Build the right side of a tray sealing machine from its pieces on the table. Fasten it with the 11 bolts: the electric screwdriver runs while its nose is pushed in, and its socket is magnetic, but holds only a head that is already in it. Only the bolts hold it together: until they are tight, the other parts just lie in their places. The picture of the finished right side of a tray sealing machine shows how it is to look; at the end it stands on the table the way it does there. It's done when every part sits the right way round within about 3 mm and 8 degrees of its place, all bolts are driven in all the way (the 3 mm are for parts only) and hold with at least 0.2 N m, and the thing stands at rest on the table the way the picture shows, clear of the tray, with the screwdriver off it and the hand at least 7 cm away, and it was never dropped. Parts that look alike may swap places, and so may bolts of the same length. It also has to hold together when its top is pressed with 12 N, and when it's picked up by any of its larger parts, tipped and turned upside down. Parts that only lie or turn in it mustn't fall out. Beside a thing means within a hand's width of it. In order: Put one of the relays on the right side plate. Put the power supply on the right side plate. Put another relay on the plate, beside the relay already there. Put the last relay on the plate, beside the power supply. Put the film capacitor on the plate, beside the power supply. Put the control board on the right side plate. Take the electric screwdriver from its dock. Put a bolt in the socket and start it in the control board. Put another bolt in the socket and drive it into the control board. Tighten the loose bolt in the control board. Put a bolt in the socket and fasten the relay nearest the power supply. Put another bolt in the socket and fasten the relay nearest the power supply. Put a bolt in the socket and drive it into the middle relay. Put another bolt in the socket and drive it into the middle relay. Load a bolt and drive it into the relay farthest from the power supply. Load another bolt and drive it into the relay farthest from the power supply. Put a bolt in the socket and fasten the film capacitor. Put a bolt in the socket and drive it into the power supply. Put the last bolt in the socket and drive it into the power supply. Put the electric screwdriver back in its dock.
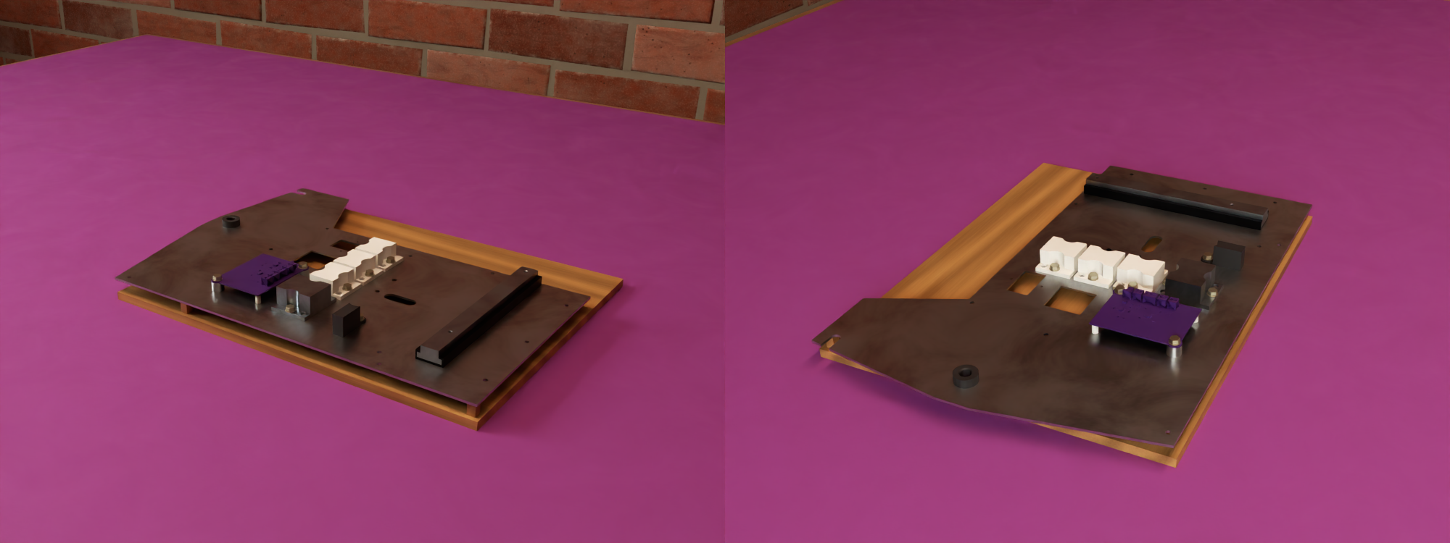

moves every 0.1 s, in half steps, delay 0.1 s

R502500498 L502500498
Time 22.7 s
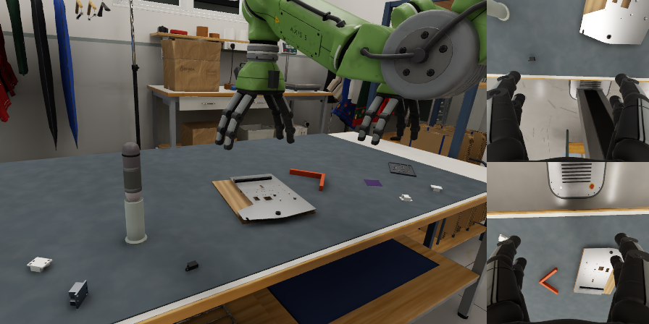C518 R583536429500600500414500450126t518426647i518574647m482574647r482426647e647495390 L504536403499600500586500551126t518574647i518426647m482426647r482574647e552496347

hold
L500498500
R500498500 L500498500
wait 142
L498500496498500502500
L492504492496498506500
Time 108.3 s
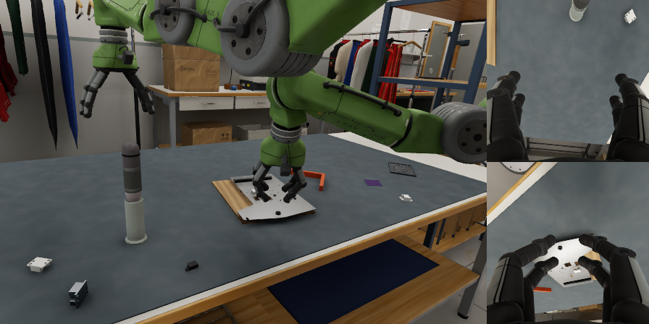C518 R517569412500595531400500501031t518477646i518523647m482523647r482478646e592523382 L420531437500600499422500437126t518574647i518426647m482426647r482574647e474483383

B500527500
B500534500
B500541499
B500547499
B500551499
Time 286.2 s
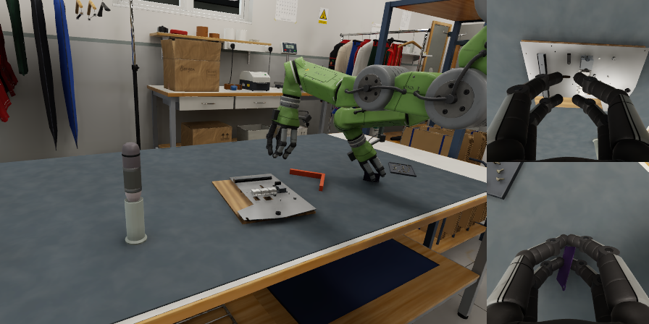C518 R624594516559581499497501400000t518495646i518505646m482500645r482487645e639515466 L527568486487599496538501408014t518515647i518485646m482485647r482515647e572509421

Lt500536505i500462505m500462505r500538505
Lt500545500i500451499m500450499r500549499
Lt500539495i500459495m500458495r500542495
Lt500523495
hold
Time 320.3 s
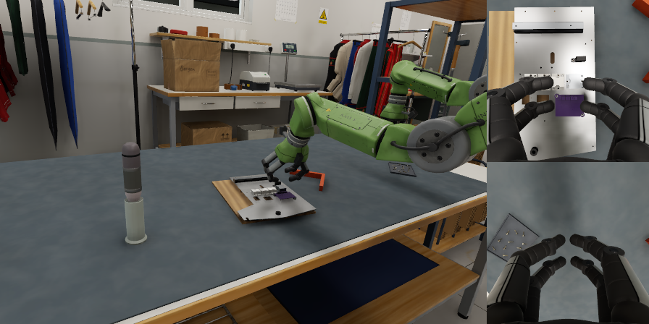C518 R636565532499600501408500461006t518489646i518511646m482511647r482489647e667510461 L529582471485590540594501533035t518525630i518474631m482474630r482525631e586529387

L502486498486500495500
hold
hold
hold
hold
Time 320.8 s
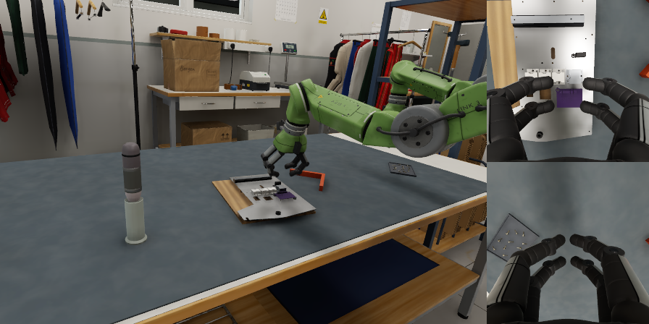C518 R636565532499600501408500461006t518489646i518511646m482511647r482489647e667510461 L529579471488595529594501533035t518525630i518474631m482474630r482525631e583526393

hold
L500498500
B500507500
B500521500
B499535500
B499545500
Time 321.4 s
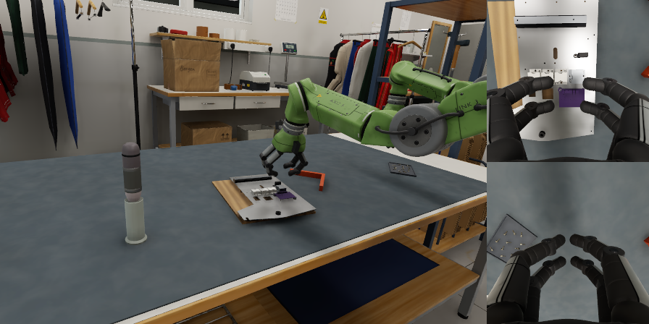C518 R634566531499600500408499461006t518489646i518511646m482511647r482489647e663510459 L527579470488595528594502533035t518525630i518474631m482474630r482525631e579525391

B499549501
B500547501
B500538500
B500523500
hold
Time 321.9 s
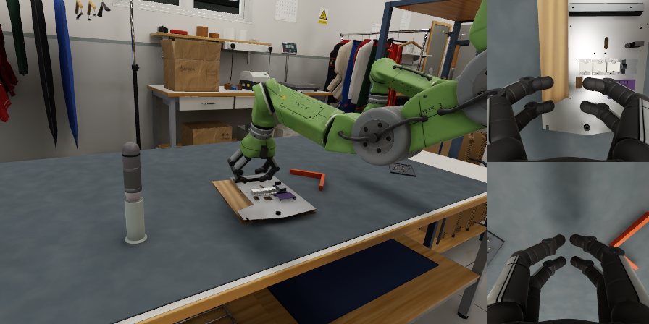C518 R610565517500600501408501461006t518489646i518511646m482511647r482489647e643510447 L503580456489595529594501533035t518525630i518474631m482474630r482525631e558525378

hold
L508496502
hold
hold
hold
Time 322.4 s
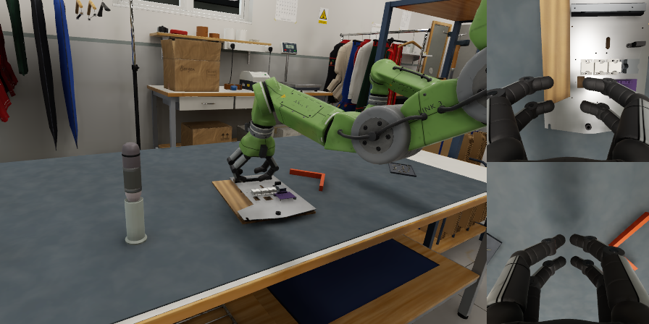C518 R611565517499600500408499461006t518489646i518511646m482511647r482489647e641510446 L504579456488595528594502533035t518525630i518474631m482474630r482525631e557525377

hold
hold
hold
hold
hold
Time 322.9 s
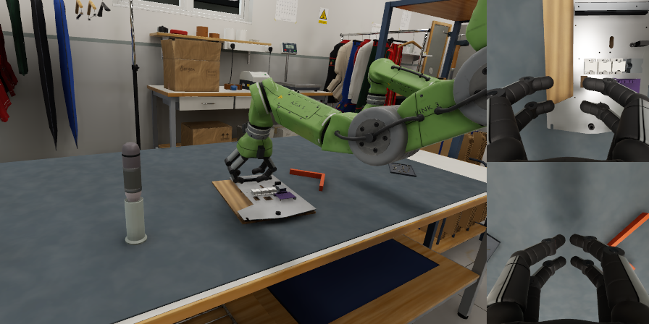C518 R610565517499600501408500461006t518489646i518511646m482511647r482489647e641510446 L503579456489595529594501533035t518525630i518474631m482474630r482525631e557525377

Lt500501502i500499502m500499502r500502502
Lt500510509i500490509m500490509r500511509
Lt500527516i500472516m500473516r500528516
Lt500538513i500460513m500460513r500540513
Lt500532507i500465506m500465506r500535506
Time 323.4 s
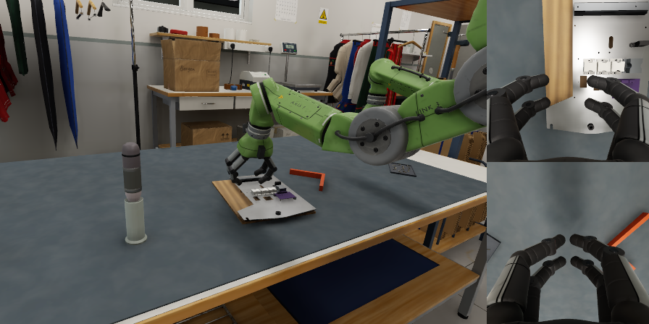C518 R610565517499600501408500461006t518489646i518511646m482511647r482489647e641510446 L503579456489595529594501533060t518538641i518462641m482462641r482539641e557525377

Lt500521500i500480500r500520500
hold
Lm500498500
hold
hold
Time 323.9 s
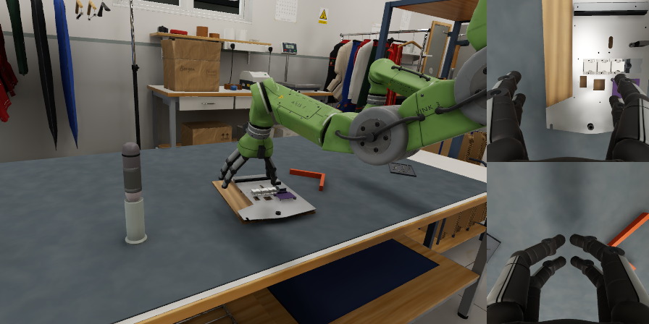C518 R610565517499600501408500461006t518489646i518511646m482511647r482489647e641510446 L503579456488595529594501533126t518573647i518427647m482426647r482574647e557525377

L500498498t500497500i500502500m500502500r500498500
L494496492498506502500t500491500i500507500m500508500r500492500
L485492485496512502500t500488500i500511500m500511500r500489500
L471486473492524504500t500490499i500511499m500510499r500490499
L456482460488536507500t500493499i500510499m500510499r500490499
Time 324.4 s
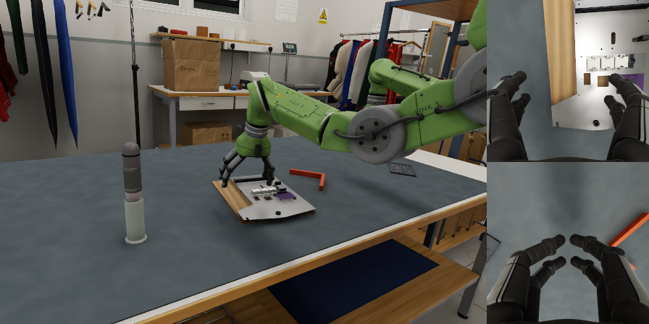C518 R610565517499600501408500461006t518489646i518511646m482511647r482489647e641510446 L501578453489596527596503527110t518563647i518436647m482436647r482564647e556525377

L442476451486546509500t500495500i500511500m500511500r500490500
L431472443484554509500t500495500i500512500m500512500r500488500
L427472439482558507500t500494500i500512500m500512500r500488500
L425472437482560507500t500493500i500505500m500505500r500496500
L427474437482560505500t500492500i500504500m500505500r500496500
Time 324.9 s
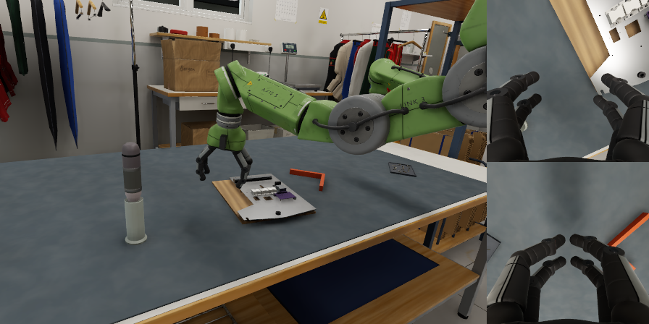C518 R610565517499600501408500461006t518489646i518511646m482511647r482489647e641510446 L483572438494598518597510478083t518553646i518454647m482453647r482547647e547522379

L427474439484560503500t500497501i500501500m500501500r500499500
L427470439484560503500i500509500m500508500r500491500
L429470439484558503500t500496500i500513499m500513499r500487499
L437472445486554501500t500494500r500488499
L450476454490546498500t500496499i500494500m500495500r500505500
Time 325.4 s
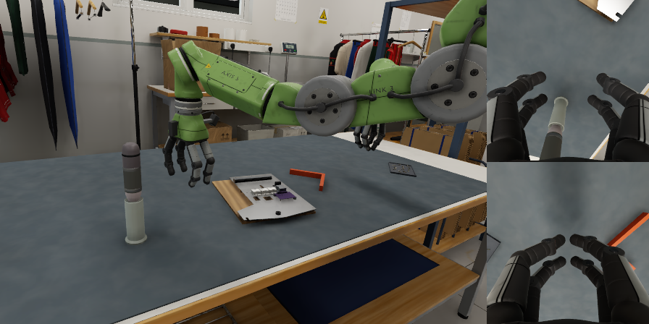C518 R610565517499600501408500461006t518489646i518511646m482511647r482489647e641510446 L463565421499600505570505428066t518546647i518464646m482463646r482537646e532515381

L464482466492532498500t500499500
L479488477494520500500
L492492490i500497500
hold
hold
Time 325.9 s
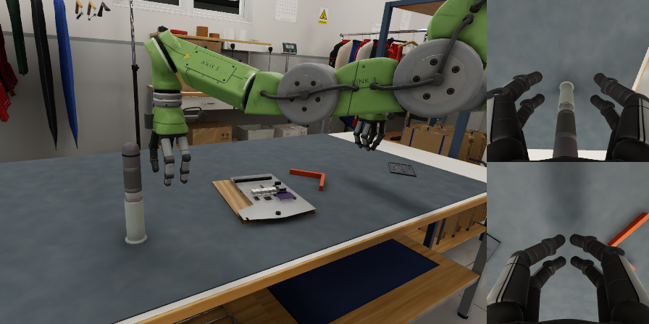C518 R610565517499600501408500461006t518489646i518511646m482511647r482489647e641510446 L456561415501600500552500415071t518544647i518456646m482456646r482544647e524510381

L504498498500500500500
hold
hold
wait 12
L498498498
L492500494e490506502
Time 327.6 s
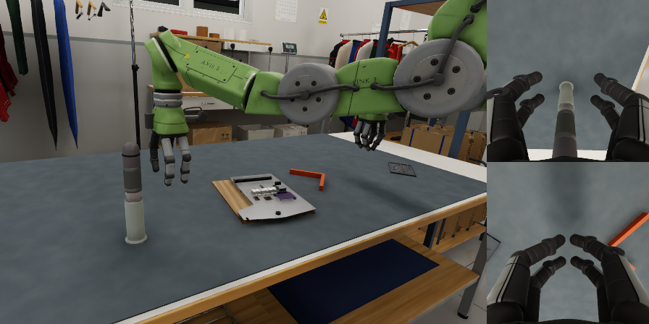C518 R610565517499600501408500461006t518489646i518511646m482511647r482489647e641510446 L456561415501600500552500415071t518544647i518456646m482456646r482544647e524510381

L481500487
L469500481
L461498478
L459500474500500502500
L459502474
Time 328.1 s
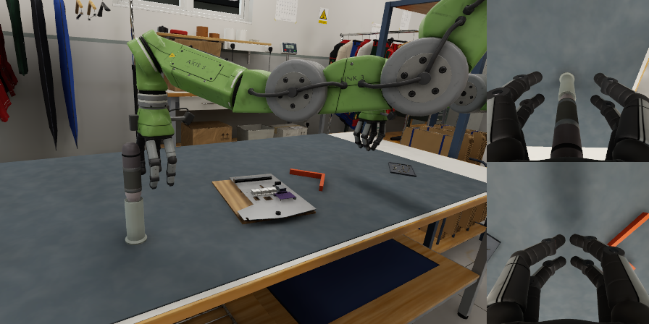C518 R610565517499600501408500461006t518489646i518511646m482511647r482489647e641510446 L448562410501600500552500415071t518544647i518456646m482456646r482544647e519509381

L463502476
L471504481
L479506485
L488508491
L496508496t500499500i500501500m500501500r500499500
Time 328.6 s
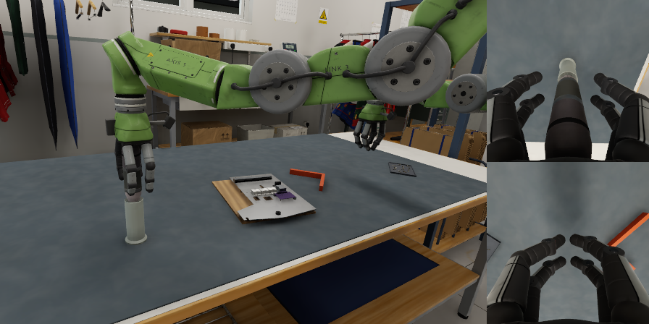C518 R610565517499600501408500461006t518489646i518511646m482511647r482489647e641510446 L439564405501600500552500415071t518544647i518456646m482456646r482544647e511506379

L502504498t500493500i500507500m500507500r500493500
L504502500t500488500i500512500m500512500r500488500
Lt500492500i500508500m500508500r500492500
Lt500493499i500511499m500511499r500489499
Lt500485496i500522495m500522495r500478495
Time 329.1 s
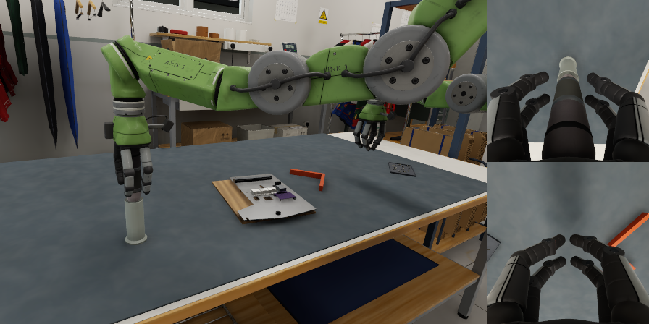C518 R610565517499600501408500461006t518489646i518511646m482511647r482489647e641510446 L439565405500600500552500415051t518533647i518466646m482466646r482534647e511507379

Lt500481494i500527492m500527492r500473492
Lt500478493i500530489m500530489r500470489
Lt500484495i500521492m500522492r500478491
Lt500487496i500520492m500521491r500477490
Lm500521491r500476490
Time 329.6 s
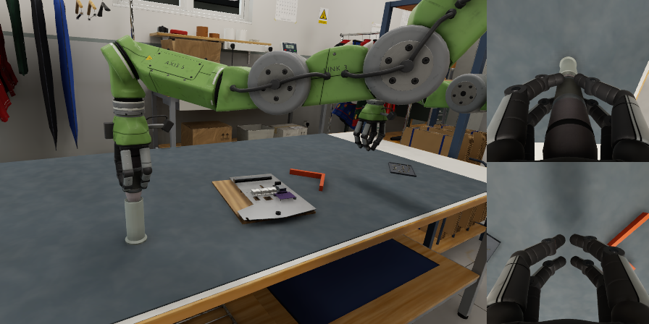C518 R610565517499600501408500461006t518489646i518511646m482511647r482489647e641510446 L439565405500600500552500415011t519515642i518487642m482486643r482516643e511507379

hold
Lt500488495i500520490
Lm500522490
hold
hold
Lt499488495m500521490r500477489
Li500520491
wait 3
Lt499489495
Lt499494498i500512495m500514495r500484494
Lt499504502i500499501m500500501r500498500
Lt499511503i500489503m500490503r500508502
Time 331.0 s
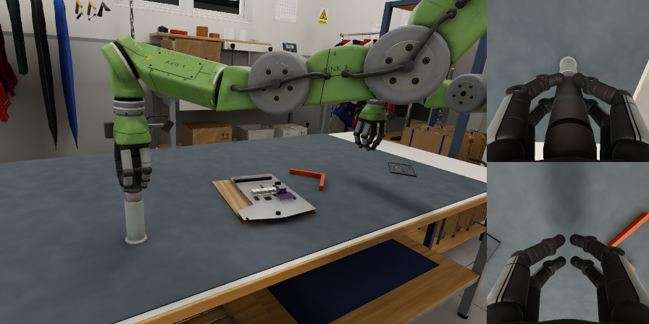C518 R610565517499600501408500461006t518489646i518511646m482511647r482489647e641510446 L439565405500600500552500415010t519514643i518488643m482486643r482516644e511507379

Lt499511503i500487503m500489503r500510502
Lt500508502i500487503m500489502r500510502
Lt500503501i500495501m500495501r500504501
Lm500499500
Lt500499500i500501500
